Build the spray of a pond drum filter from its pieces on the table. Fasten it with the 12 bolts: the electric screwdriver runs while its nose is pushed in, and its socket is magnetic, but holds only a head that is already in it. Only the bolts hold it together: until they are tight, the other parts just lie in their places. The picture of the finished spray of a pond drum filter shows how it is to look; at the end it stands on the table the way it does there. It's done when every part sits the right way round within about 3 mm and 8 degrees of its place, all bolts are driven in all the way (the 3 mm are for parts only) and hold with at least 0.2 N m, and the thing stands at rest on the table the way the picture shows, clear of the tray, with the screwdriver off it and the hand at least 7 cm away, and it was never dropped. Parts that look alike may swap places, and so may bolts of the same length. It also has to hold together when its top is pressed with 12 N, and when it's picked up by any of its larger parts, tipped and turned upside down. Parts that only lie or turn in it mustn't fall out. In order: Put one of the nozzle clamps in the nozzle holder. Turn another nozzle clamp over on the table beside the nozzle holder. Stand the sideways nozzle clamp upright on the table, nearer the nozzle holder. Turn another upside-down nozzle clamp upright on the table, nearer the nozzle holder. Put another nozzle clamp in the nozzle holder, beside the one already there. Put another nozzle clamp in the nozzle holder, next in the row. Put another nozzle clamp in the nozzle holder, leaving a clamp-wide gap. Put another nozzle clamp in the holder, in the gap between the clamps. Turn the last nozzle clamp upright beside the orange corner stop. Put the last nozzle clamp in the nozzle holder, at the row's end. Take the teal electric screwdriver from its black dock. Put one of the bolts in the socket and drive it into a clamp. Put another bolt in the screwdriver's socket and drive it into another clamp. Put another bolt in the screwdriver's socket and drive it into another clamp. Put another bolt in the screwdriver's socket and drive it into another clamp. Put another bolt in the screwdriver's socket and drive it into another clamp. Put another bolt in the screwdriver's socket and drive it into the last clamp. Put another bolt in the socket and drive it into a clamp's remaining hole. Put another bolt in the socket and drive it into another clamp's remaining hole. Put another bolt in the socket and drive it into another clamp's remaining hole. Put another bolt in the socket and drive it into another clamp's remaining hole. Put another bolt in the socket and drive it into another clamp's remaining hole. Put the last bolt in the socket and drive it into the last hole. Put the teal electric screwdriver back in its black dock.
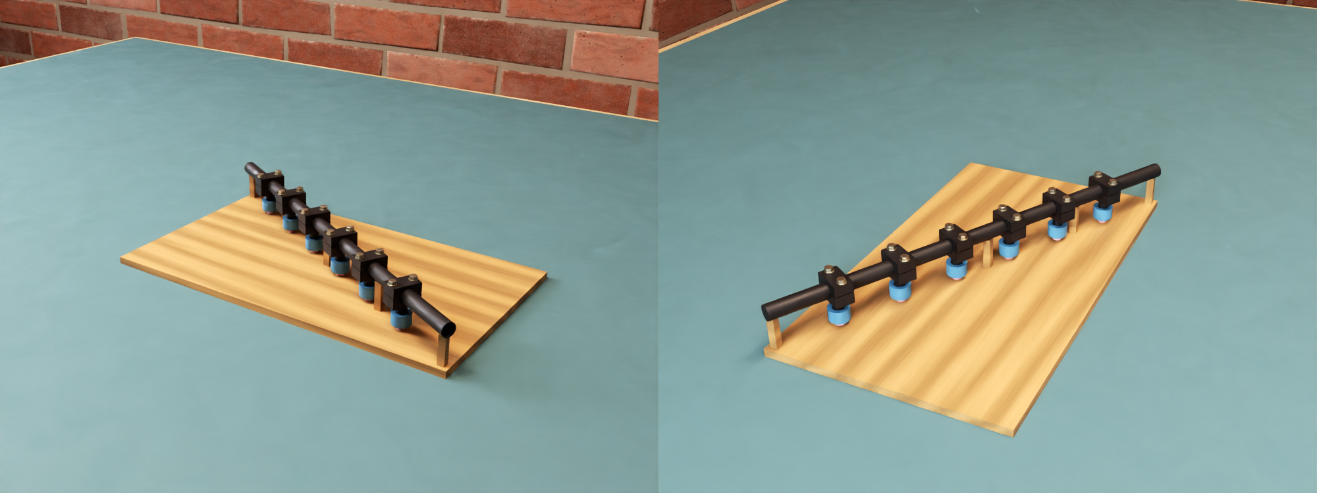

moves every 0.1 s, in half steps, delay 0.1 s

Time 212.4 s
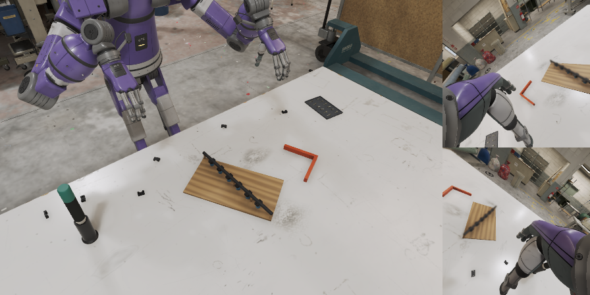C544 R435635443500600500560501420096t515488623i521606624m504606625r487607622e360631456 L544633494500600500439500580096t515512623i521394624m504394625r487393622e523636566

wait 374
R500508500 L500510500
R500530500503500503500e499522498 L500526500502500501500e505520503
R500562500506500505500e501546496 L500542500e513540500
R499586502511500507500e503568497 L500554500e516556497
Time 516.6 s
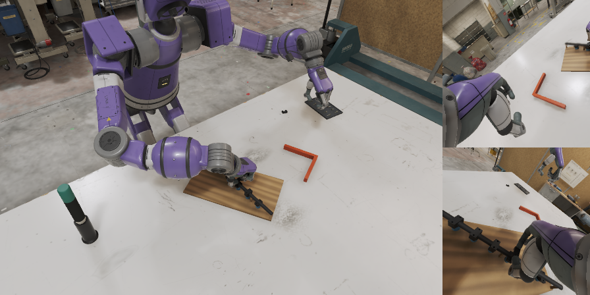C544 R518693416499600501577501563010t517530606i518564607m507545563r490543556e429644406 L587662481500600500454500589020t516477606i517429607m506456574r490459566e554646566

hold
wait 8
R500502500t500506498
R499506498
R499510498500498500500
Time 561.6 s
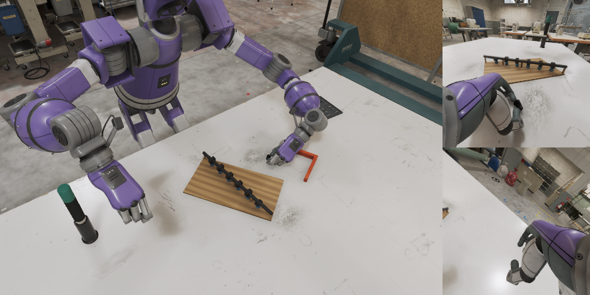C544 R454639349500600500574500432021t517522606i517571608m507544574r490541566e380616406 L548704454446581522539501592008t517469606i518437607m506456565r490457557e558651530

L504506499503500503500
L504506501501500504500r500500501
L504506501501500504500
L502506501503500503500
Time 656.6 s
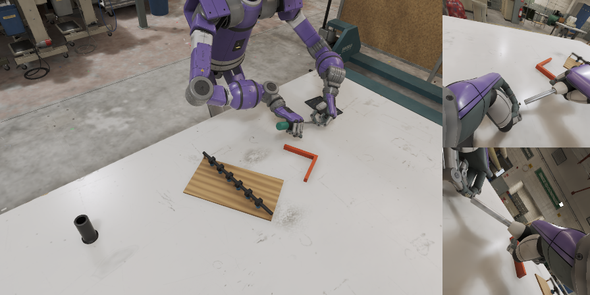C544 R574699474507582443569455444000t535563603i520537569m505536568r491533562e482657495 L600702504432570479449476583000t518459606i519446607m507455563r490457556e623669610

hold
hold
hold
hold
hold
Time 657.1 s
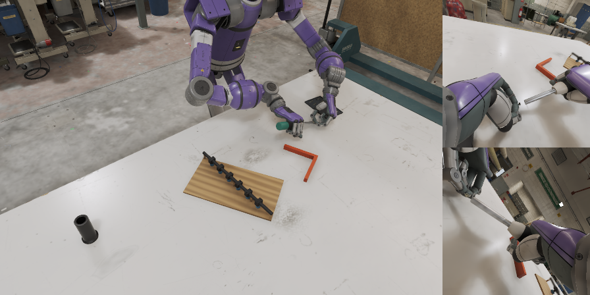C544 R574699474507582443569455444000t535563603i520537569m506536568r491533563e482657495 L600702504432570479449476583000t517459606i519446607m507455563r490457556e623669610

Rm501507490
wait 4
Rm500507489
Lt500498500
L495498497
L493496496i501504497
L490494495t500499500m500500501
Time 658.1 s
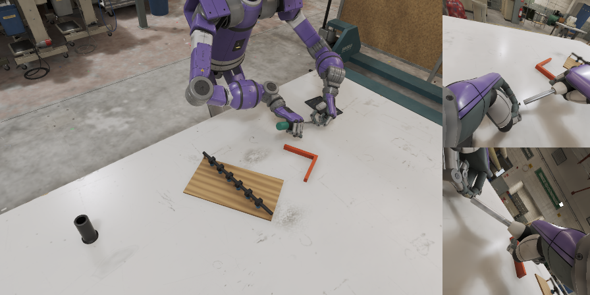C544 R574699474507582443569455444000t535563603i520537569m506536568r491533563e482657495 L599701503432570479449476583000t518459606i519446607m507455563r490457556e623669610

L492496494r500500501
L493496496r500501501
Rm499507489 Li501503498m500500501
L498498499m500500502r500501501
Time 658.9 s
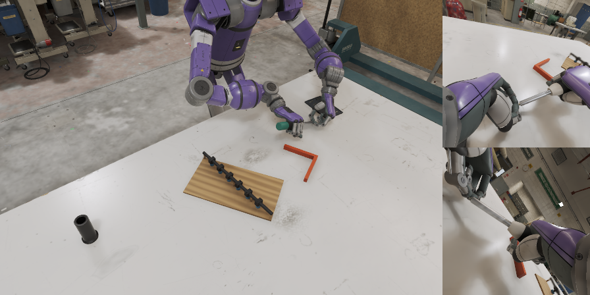C544 R574699474507582443569455444000t535563603i520537569m505536568r491533563e481657495 L598701502432571479449476583000t517459606i520446608m507455565r490458558e622669608

L498500501501500498500r500500501
Rm500507489 L500498500506502492500
Rr499510491 L500496500510504484500
L500496500511504482500m500500501
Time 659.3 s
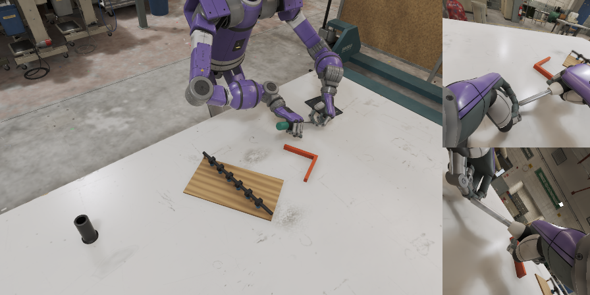C544 R574699474507582443569455444000t535563603i520537569m505536568r491533563e482657495 L598700502436574481449476582000t517459606i520446607m507456565r490458559e623669607

L500498500510504484500i500503498
L500498500507502489500t501498499
hold
Rm501507489 Lt500497498i500501500
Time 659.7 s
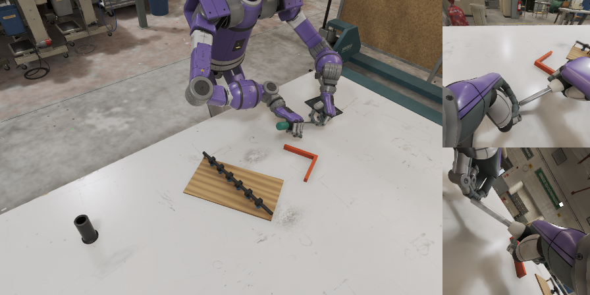C544 R574699474507582443569455444000t535563603i520537569m505536568r491533563e482657495 L598700502443581487448476582000t518459606i519448606m507456566r490458559e624668603

hold
hold
L499500498502500499500t500496498i500503499
L497496497505500494500t501494497i501505498m500500499r500500499e505492488
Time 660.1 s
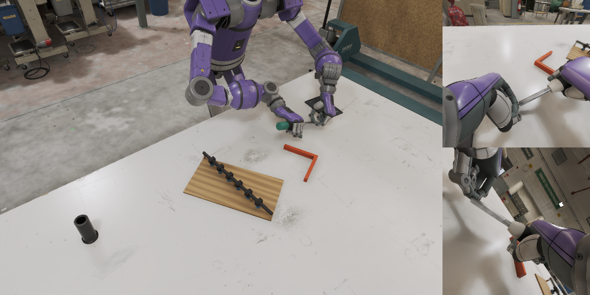C544 R574699474507582443569455444000t535563603i520537569m506536568r491533563e482657495 L598700502443581487448476582000t517459606i519448607m507456566r490458559e624668603

L493494496506500492500m500499498r500499498
L493494496t501493496
Rm500507489 L490496495t501496498i500503499m500499498
L489494493m500501500r500500501
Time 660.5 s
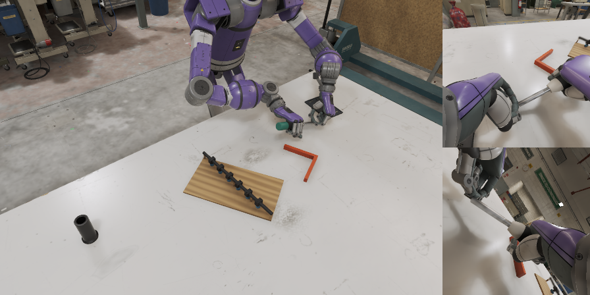C544 R574699474507582443569454444000t535563603i520537569m506536568r491533563e481657495 L598699502446584490447476581000t517458606i520448607m507455564r490457557e624666600

L489494493m500501502
L490496495r500501501
L490496495t501495497i501504498m500500501
L491496497500502500500t501494497m500499499
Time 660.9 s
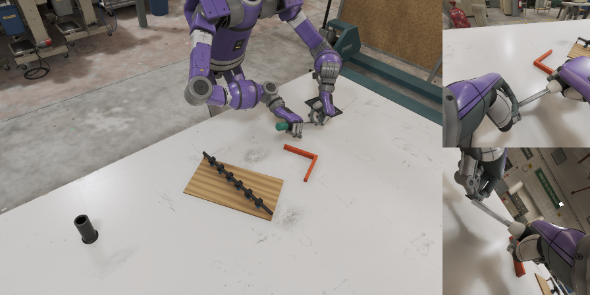C544 R574699474508582443569454444000t535563603i520537569m506536568r490533563e481657495 L597699501446584490447476581000t517458606i519448607m507456566r490458558e624667599

Li501505497r500499499
L493498496t501494496i501506497m500499498r500499498
Rm500506489
Rr500510491 Lt501494497
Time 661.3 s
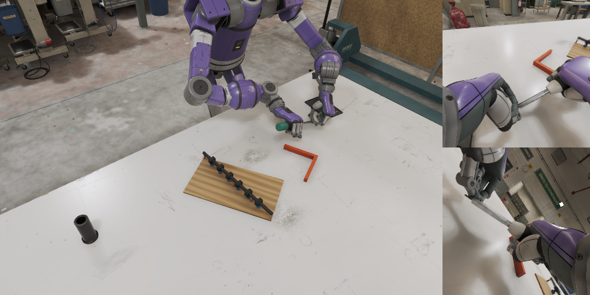C544 R574699474508582443569454444000t535563603i520537569m506536568r490533563e480657495 L597699501447584490447476581000t517458606i519447607m507455564r490457557e624666599

L494500502500500500500t501495497i501505498m500500499
L499504504501500498500i501504498
L504506505503500497500t501496498
L504506505503500497500
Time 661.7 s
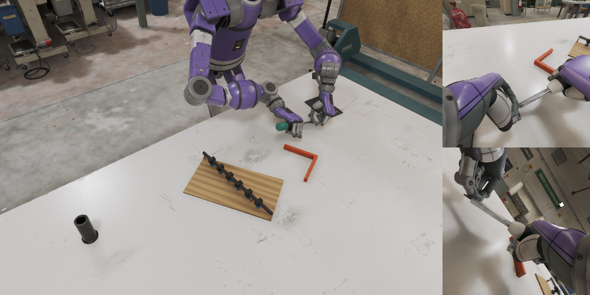C544 R574699474508582443570454444000t535563603i520537569m505536568r491533563e480657495 L598699502448585491446476581000t517458606i519447607m507455563r490457556e624666599

L503504503503500497500
L501502502503500497500i500503499
R500498500502500499500 L500500500498500501500
hold
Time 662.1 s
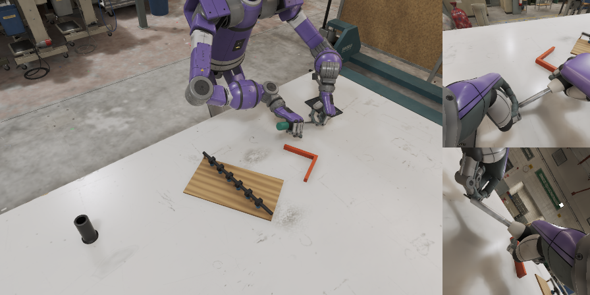C544 R574699474507582443570455445000t535563603i520537569m506536568r491533563e481657495 L598700502449586492446475580000t517458606i519448607m507455563r490457556e624666599

L498500501
R498498501 Lt501497498m500500501
Lr500500501
L500500500
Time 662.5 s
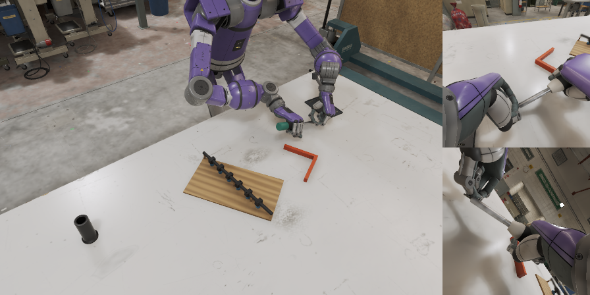C544 R574699474508582443570455445000t535563603i520537569m506536568r491533563e481657495 L598700502448585491446476581000t517458606i519448607m507455563r490457556e624666599

Rm499507489r499510490 L503504503m500501501
L506506506i500502499m500501502r500501501
L509508508t500498498r500501501
L509506510t500498499m500500502r500501502
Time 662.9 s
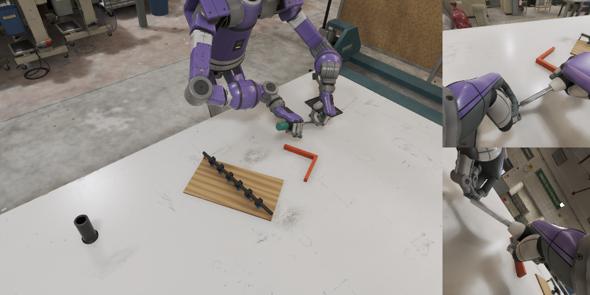C544 R574699474508582443570455445000t535563603i520537569m505536568r491533562e481657495 L599700503448585491446476581000t517458606i519448607m507456565r490458558e624666600

L511506509
Rm500507489 L511506509
Rr499510491 L508504506m500500501r500500501
hold
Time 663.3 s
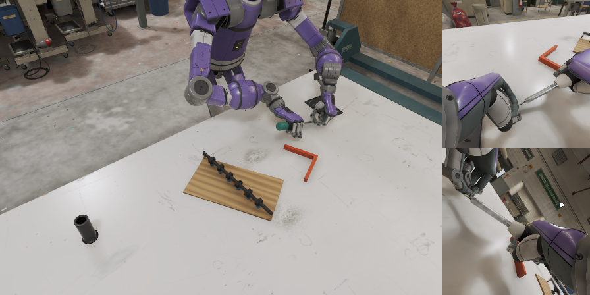C544 R574699474508582443570455444000t535563603i520537569m505536568r491533562e481657495 L601702505448585491446476581000t517458606i519448607m507456566r490458559e625666603

Ri502509489 Lt501498499
Lm499500501
Rm501507489
hold
hold
hold
hold
hold
hold
Rm499507489
Ri501509489
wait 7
Rm500507489
hold
hold
hold
hold
Rm501507489
hold
Ri501509488
hold
hold
hold
Rm500507489
hold
hold
hold
Rm499507489
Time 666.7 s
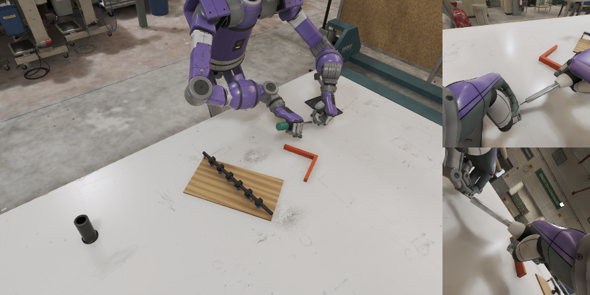C544 R574699474508582443570455444000t535563603i520537569m506536568r491533562e481657495 L601702505448585491446476581000t517458606i519448607m506456568r490458560e625666603

hold
hold
Ri501509489
hold
hold
hold
Rm500507489
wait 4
Rm501507489
hold
hold
hold
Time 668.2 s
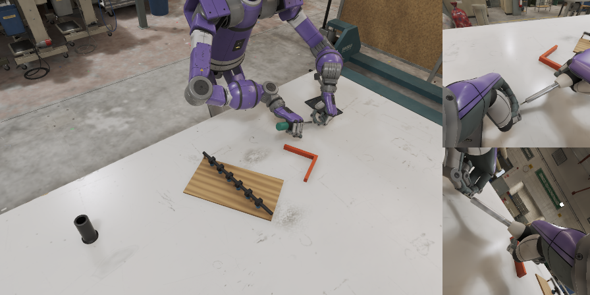C544 R574699474508582443570455444000t535563603i520537569m506536568r491533562e481657495 L601702505448585491446476581000t517458606i519448607m506456568r490458560e625666603

hold
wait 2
Rm500507489 L501498502i500501500r500500501
R495496497 L504494501t500501499i500499500m500500502r500501502
R488490489499500502500 L510488505502500499500t500505500i499494500m500499503r500501504
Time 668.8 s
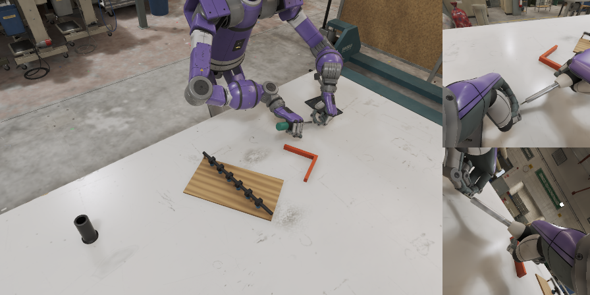C544 R574699474508582443570455444000t535563603i520537569m506536568r491533562e481657495 L601702505448585491446476581000t517458606i519448607m506456568r490458560e625666603

R480480477497502505500 L515478514502498493500t500508501i499492500m500499504r500501505
R472470463497506509500m499507489 L519468528502498487500t500507501m500500502
R463458448495508518500 L522462545504496480500t500504500m500500502
R461450441492510523500e490456476 L524460559504494474500m500500502
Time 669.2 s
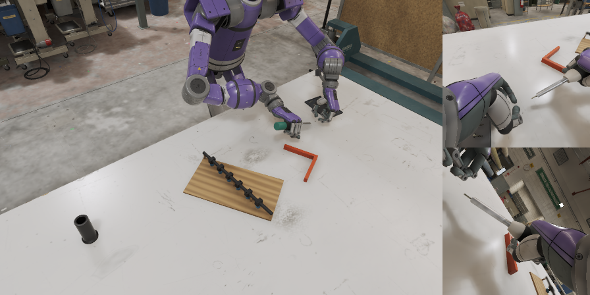C544 R570696469504581442570456444000t535563603i520537569m505536568r491533562e478654494 L604697508453588492444478580002t517465607i518440607m506455571r490460565e628664605

R459446435491512526500 L525468568505494469500
R458444431492514528500 L522482571507494467500m500501501
R457442429490514530500 L521502575508494464500m500501501
R459444429490514528500m500507489e500458481 L522520573508494466500
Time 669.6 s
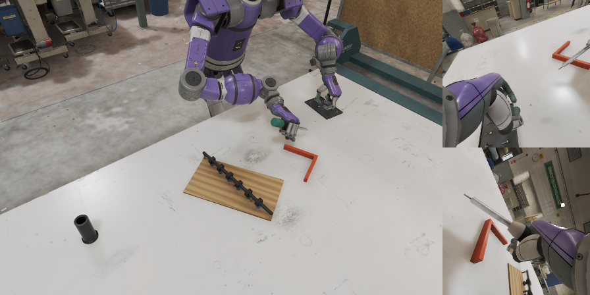C544 R561685456484576437573466440000t535563603i520537569m505536568r491533562e476645489 L610691521473596493437488576004t517467606i518439608m506456573r490460566e632658614

R459444429490514528500 L519532568507494469500
R459446429490514528500 L516534558506494473500
R457446429490514528500 L511528543506496479500
R457452429492514528500e503464489 L508518525505498488500
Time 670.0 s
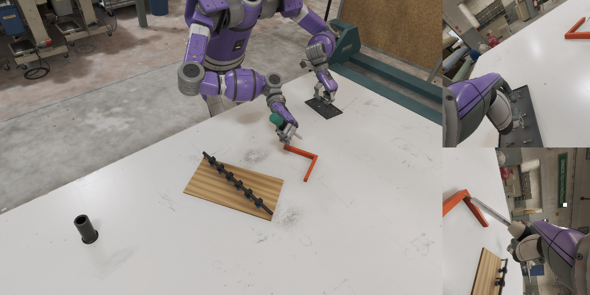C544 R551673440462565434573476435000t535563603i520537569m505536568r491533562e476637486 L615697536496600496432500573004t517467606i518439608m506457574r490460566e632656624

R454458426490514528500m501507489 L504508511
R453464420489514531500 L501502504499500498500
R453472420489514531500
R453476420489516531500e517480495
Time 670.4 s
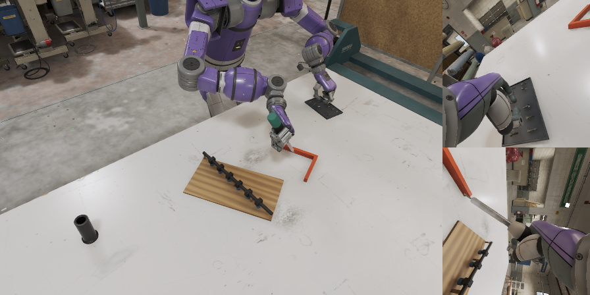C544 R540664424443550435569487429000t535563603i520537569m506536568r491533562e477631484 L617699539502600498431503572004t517467606i518439608m506457574r490460566e632656627

R449478417487516533500
R449476417487514533500
R447478416489514533500
R452480418489514531500m500507489 L500500500
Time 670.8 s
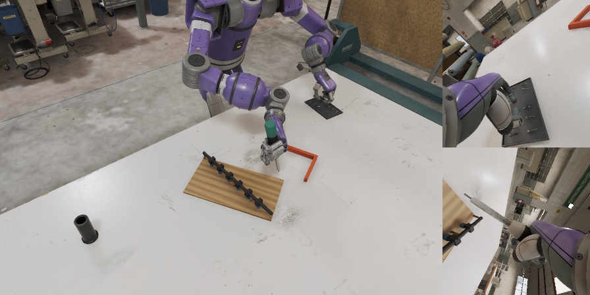C544 R528658407426528439562497422000t535563603i520537569m506536568r491533562e481628483 L617699539502600498431503572004t517467606i518439608m506457574r490460566e632656627

R457486427489512526500
R465494440492508521500
R476506461494504514500
R487514479496502507500i502509489r499510492
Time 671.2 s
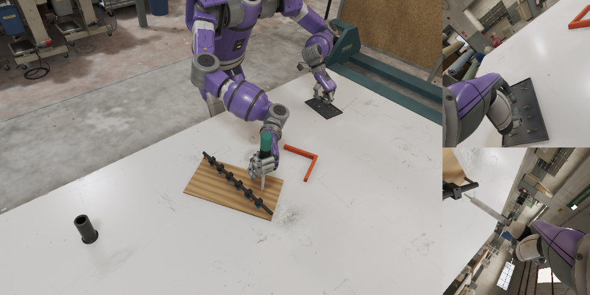C544 R518654392416508446554503416000t535563603i520537569m506536568r491533562e489628483 L617699539502600498431503572004t517467606i518439608m506457574r490460566e632656627

R497516490499500502500
R501512498m499507489
hold
hold
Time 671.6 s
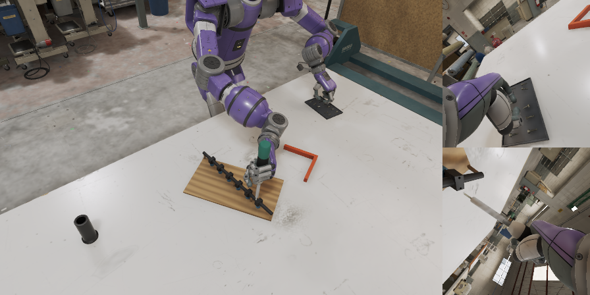C544 R517656389415503447553504415000t535563603i520537569m506536568r491533563e493630483 L617699539502600498431503572004t517467606i518439608m506457574r490460566e632656627

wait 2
Ri501509489
Rm500507489
hold
Rr499510491
hold
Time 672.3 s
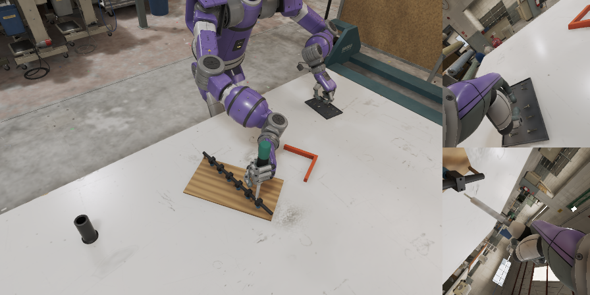C544 R517657389415503447553504416000t535563603i520537569m505536568r491533563e492630484 L617699539502600498431503572004t517467606i518439608m506457574r490460566e632656627

hold
hold
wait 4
Rm501507489
hold
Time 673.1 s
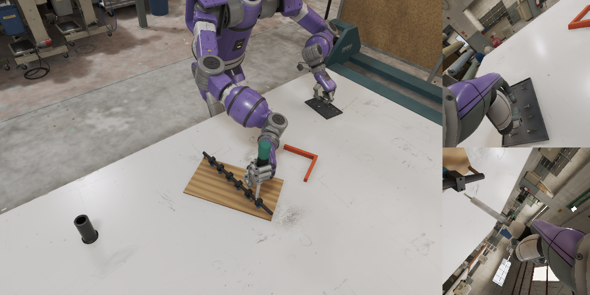C544 R517657389415503447553504416000t535563603i520537569m506536568r491533562e492630484 L617699539502600498431503572004t517467606i518439608m506457574r490460566e632656627

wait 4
R500500500m500507490
R502504499i501509488
R505508496
R505508496
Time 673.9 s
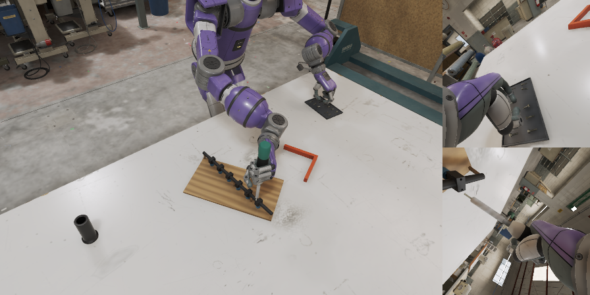C544 R517657389415503447553504415000t535563603i520537569m506536568r491533562e493631484 L617699539502600498431503572004t517467606i518439608m506457574r490460566e632656627

R502508499m499507490
R498506501
R501504502
R501502502
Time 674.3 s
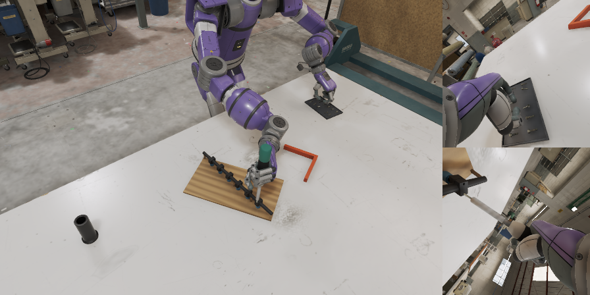C544 R517659388415503447553504415000t535563603i520537569m505536568r491533562e494632484 L617699539502600498431503572004t517467606i518439608m506457574r490460566e632656627

hold
hold
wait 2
Rm500507489
hold
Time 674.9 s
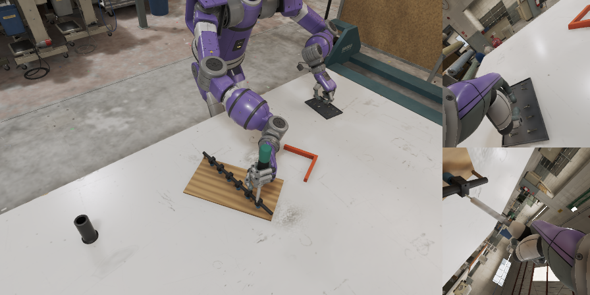C544 R517659389415503447553504416000t535563603i520537569m505536568r491533562e494632484 L617699539502600498431503572004t517467606i518439608m506457574r490460566e632656627

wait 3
Rm501507490
R501500502
R499502504e499494498
R499504504
R499504502
R499506502501500498500
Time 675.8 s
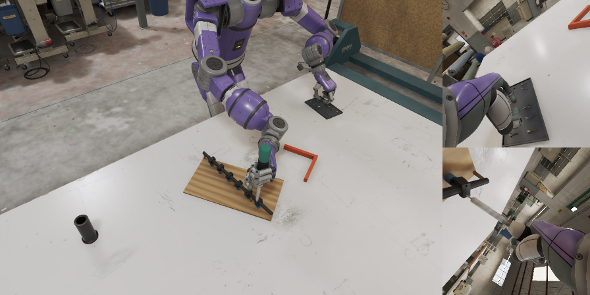C544 R517660389415503447553504416000t535563603i520537569m506536568r491533562e494631484 L617699539502600498431503572004t517467606i518439608m506457574r490460566e632655627

R498504501
Rm500507489
R502500499
hold
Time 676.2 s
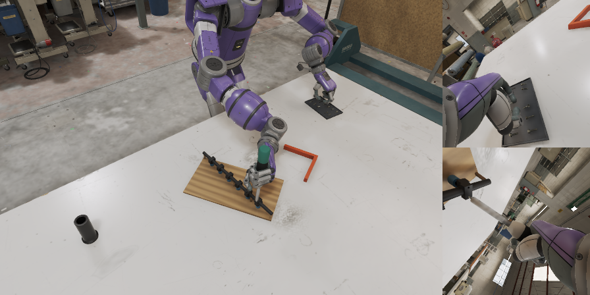C544 R517661389415504447553504416000t535563603i520537569m506536568r491533562e494632484 L617699539502600498431503572004t517467606i518439608m506457574r490460566e632655627

R503500497m499507490
hold
R503498497
hold
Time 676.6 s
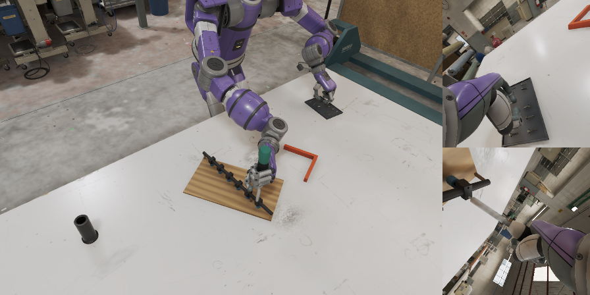C544 R517661389415504447553504416000t535563603i520537569m505536568r491533562e495632484 L617699539502600498431503572004t517467606i518439608m506457574r490460566e632655627

R502498499
hold
hold
Rm500507490
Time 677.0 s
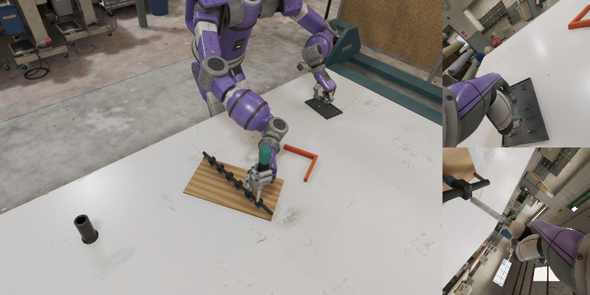C544 R518661388415504447553504416000t535563603i520537569m505536568r491533562e496632484 L617699539502600498431503572004t517467606i518439608m506457574r490460566e632655627

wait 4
Rm501507490
hold
R500500500
R500502500
hold
hold
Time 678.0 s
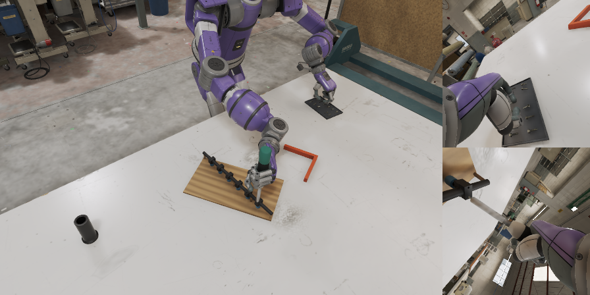C544 R517661388415504447553504416000t535563603i520537569m506536568r491533562e496632484 L617699539502600498431503572004t517467606i518439608m506457574r490460566e632655627

R499502502
Rm500507489
R497502503
hold
R499500502r500510491
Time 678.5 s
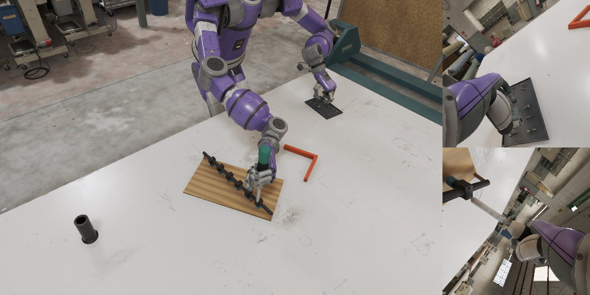C544 R517661389416504447553503416000t535563603i520537569m506536568r491533562e495632484 L617699539502600498431503572004t517467606i518439608m506457574r490460566e632655627

hold
Rm499507490
Rr499510491
hold
hold
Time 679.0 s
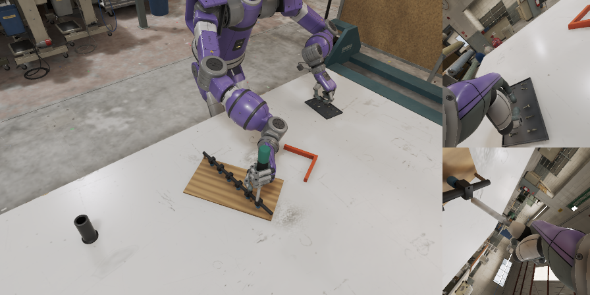C544 R517661389415504447553503415000t535563603i520537569m505536568r491533562e494632484 L617699539502600498431503572004t517467606i518439608m506457574r490460566e632655627

hold
hold
Rm500507490
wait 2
R500502500i502509489
hold
R501502498
Rr499510492
Rm501507490
R503502497
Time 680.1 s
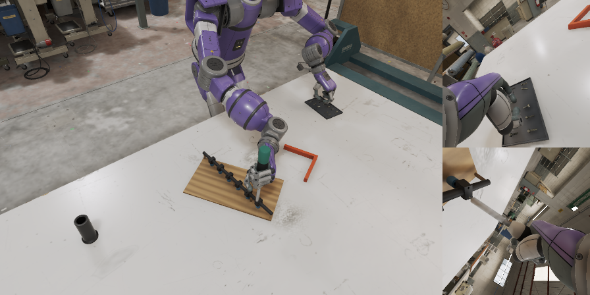C544 R517661389415504447553504416000t535563603i520537569m505536568r491533562e495632484 L617699539502600498431503572004t517467606i518439608m506457574r490460566e632655627

hold
hold
R504502499i501509489
hold
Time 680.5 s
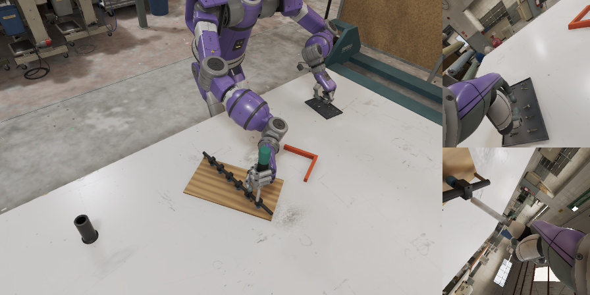C544 R517661388415504447553504416000t535563603i520537569m506536568r491533562e495632484 L617699539502600498431503572004t517467606i518439608m506457574r490460566e632655627

Rm500507490
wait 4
Ri501509488
Rm499507489
hold
R500502500
R498502501r499510491
R496504501
